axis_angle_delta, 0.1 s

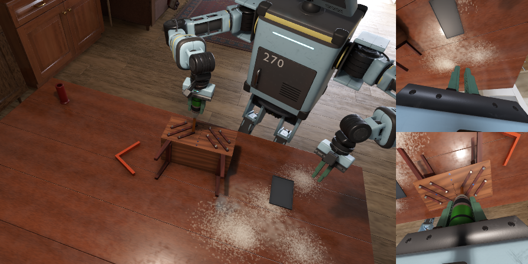R 459 -173 291, 0 -1 -100, 35 -94 1, 37. L 406 329 252, 34 -5 -94, 17 98 1, 12. Base. Camera 1142 270 1019, -59 -36 -73, -60 79 9

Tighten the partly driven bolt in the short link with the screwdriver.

right position: 0.0 0.0 -0.6; rotation: 0.00 1.00 0.01 0.2; gripper: 0.0
left position: 0.0 0.0 0.0
base: 0.0 0.0 0.0
